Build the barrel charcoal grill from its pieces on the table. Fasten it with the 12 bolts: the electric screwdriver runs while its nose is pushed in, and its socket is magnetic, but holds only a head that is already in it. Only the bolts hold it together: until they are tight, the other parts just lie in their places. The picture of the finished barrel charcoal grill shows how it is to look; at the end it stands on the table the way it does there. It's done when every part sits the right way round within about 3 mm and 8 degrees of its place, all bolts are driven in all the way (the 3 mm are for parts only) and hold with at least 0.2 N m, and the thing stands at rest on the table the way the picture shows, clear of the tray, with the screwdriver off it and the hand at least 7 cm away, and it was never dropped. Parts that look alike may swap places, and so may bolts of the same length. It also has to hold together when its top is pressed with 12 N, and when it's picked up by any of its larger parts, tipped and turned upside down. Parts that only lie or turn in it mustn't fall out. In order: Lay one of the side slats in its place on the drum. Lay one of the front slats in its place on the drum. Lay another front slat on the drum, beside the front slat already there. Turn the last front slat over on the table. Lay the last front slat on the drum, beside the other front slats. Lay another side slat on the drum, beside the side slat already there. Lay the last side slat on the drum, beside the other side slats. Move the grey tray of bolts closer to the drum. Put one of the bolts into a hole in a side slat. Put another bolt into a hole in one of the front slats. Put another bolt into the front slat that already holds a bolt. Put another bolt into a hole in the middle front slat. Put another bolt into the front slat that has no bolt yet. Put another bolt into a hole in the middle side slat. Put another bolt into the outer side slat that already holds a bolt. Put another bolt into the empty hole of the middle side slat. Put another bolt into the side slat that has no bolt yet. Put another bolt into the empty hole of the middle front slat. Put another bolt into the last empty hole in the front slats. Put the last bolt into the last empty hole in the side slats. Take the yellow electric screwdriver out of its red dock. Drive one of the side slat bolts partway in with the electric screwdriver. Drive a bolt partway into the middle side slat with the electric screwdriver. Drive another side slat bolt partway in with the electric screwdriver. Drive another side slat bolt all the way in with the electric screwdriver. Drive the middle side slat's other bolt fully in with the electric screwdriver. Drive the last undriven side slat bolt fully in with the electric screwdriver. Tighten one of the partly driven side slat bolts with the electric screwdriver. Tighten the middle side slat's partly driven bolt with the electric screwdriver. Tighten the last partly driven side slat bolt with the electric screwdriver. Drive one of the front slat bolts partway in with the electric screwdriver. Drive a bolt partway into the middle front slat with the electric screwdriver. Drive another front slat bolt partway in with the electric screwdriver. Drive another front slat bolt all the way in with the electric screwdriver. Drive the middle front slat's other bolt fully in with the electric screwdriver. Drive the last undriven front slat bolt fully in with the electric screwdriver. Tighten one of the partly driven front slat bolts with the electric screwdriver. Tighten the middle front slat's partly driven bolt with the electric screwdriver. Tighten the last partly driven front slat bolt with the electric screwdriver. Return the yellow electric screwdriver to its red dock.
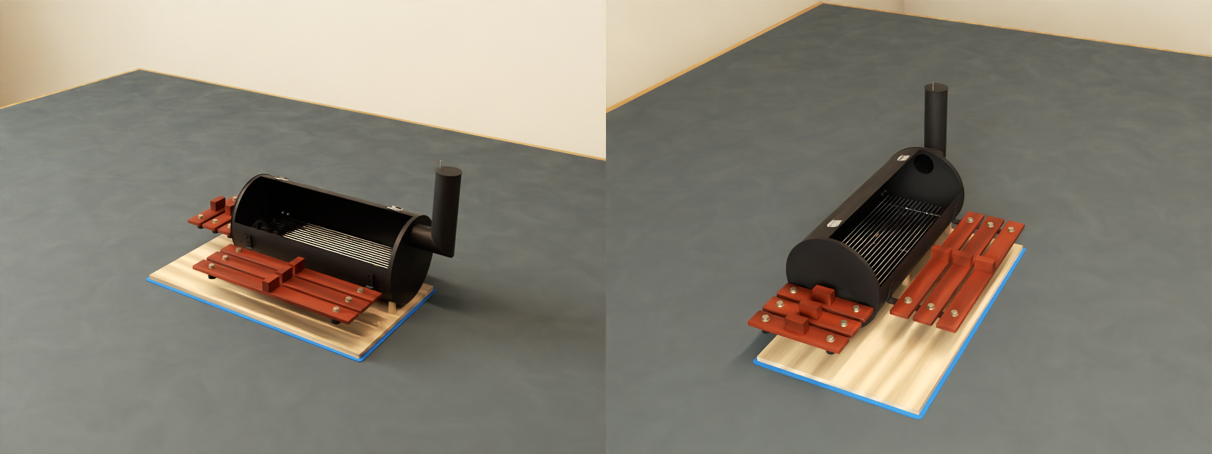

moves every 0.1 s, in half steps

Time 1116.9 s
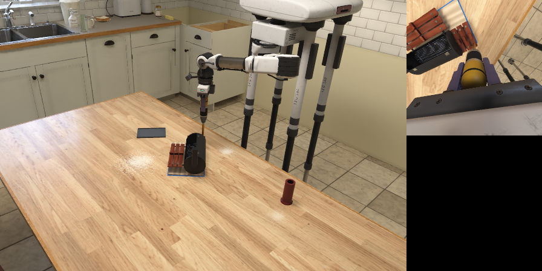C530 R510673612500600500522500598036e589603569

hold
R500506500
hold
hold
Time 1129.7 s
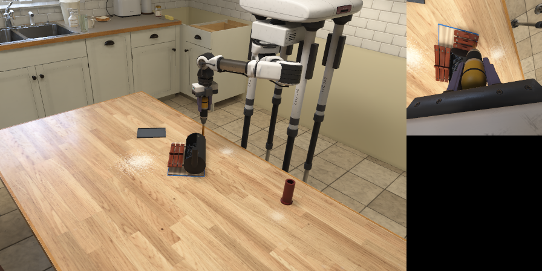C530 R510672607500600500591500540036e592610568

R500498500502540500500
R500498500500530500500
R500498500500516500500
hold
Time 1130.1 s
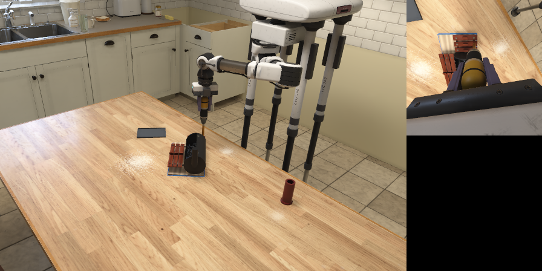C530 R510672607500600500598500520036e592611567

R500496498
hold
R500498500
R500500500
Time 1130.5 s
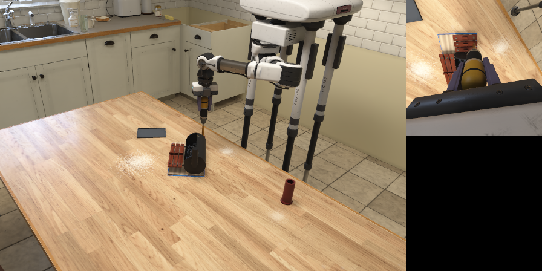C530 R510671606500600500598500519036e592611567

R500502500
hold
hold
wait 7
R500498500
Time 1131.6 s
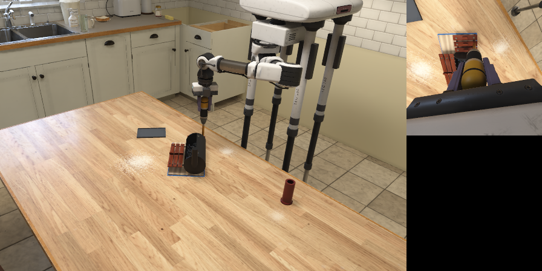C530 R510672606500600500598500519036e592611567

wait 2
R498498498
R500498498
hold
R502498502
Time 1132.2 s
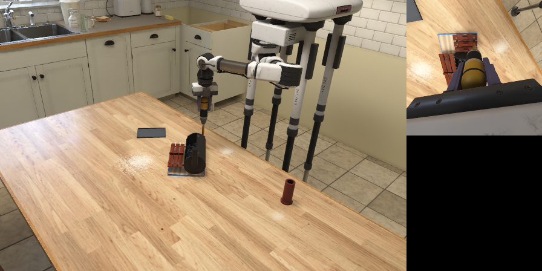C530 R510672606500600500598500519036e592611567

R503498504
hold
R501498504
hold
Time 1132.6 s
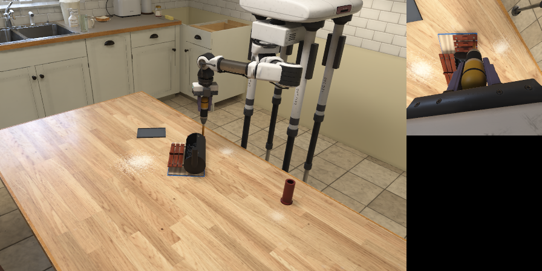C530 R510672607499600499598501520036e592611567

R498498502
R498498500
R498498498
hold
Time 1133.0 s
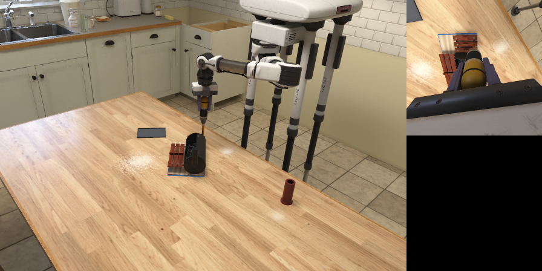C530 R510672607500600499598500519036e591611567

R500500498
R502500498
R502498498
R502498500
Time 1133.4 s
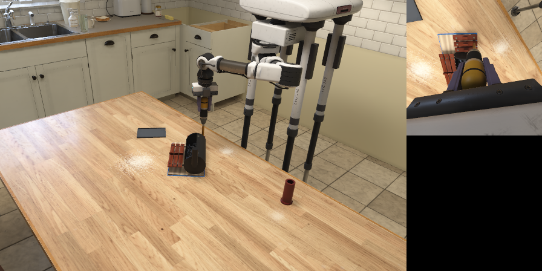C530 R510672606500600500598500519036e592611567

R502498502
hold
R500498502
hold
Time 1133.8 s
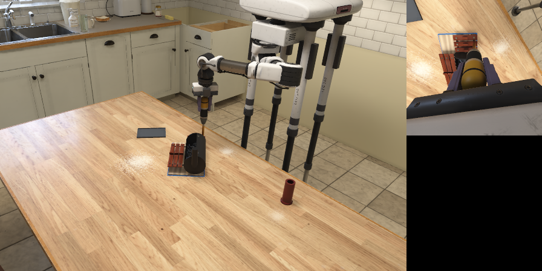C530 R510672606499600500598501519036e592611567

R498500502
hold
R500500500
hold
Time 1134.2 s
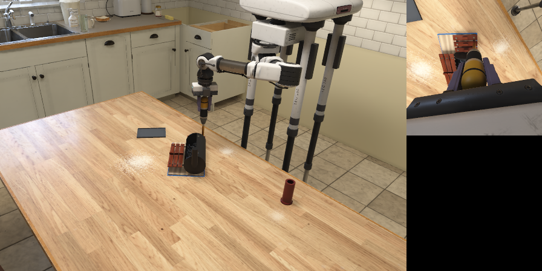C530 R510672607500600499598500519036e591611567

hold
hold
hold
hold
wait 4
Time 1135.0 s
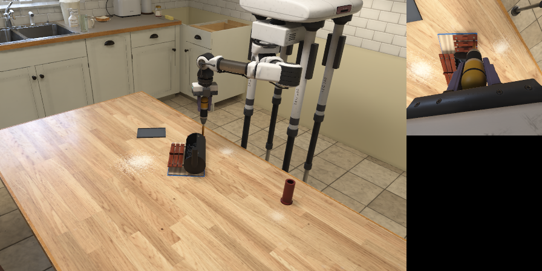C530 R510672607500600500598500519036e591611567

hold
hold
R502502502
R502504502
R500506502
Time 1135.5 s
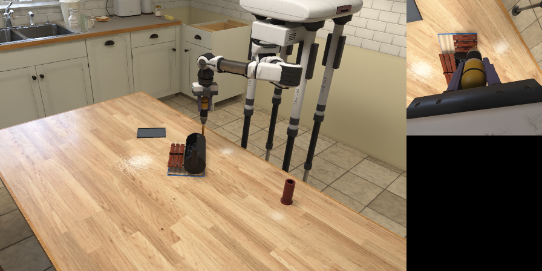C530 R510672607499600499598501519036e592611567

R500508500
hold
R500506500
R500506500
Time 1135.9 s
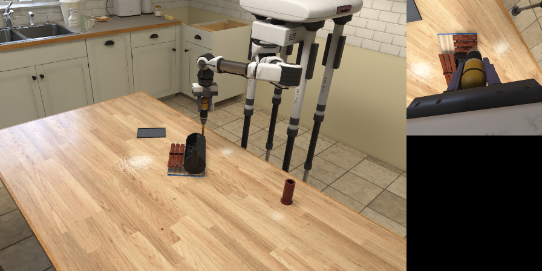C530 R510672607500600499598501519036e592611567

hold
R502506500
hold
R502506502
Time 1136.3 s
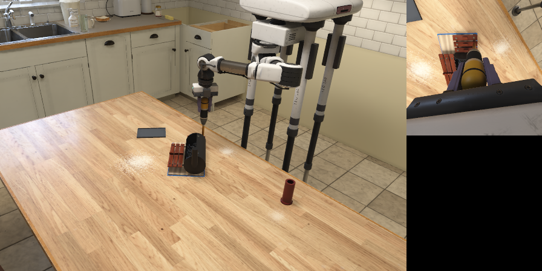C530 R510673606499600500598501520036e592612567

hold
R501506504502500498500
hold
R499504504
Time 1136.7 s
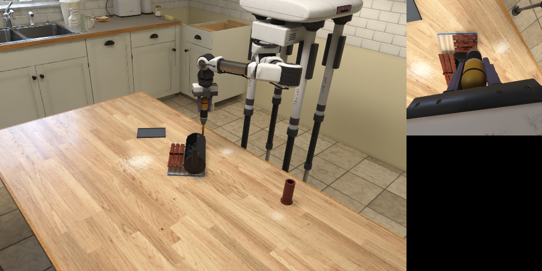C530 R510673607499600499598501520036e592611567

R498504502
hold
hold
R502504502
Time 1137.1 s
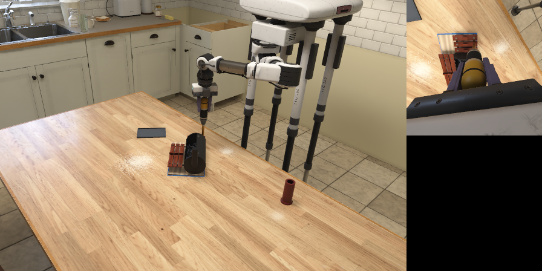C530 R510673607500600499598500520036e591611567

hold
hold
hold
hold
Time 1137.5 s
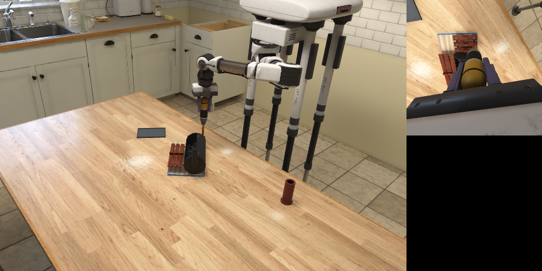C530 R510673607500600499598501520036e591611567

hold
hold
hold
hold
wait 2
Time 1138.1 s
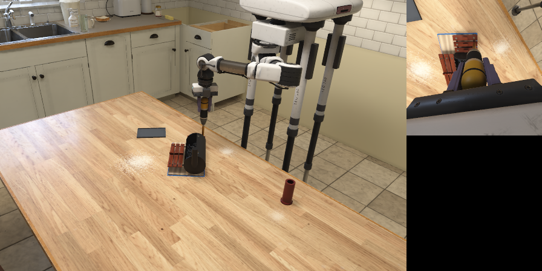C530 R510673607500600499598501520036e591611567

R500500502
R500498502
hold
R502500502
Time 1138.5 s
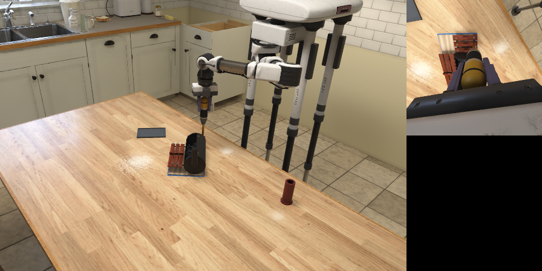C530 R510672607500600499598500520036e591611567

hold
hold
hold
hold
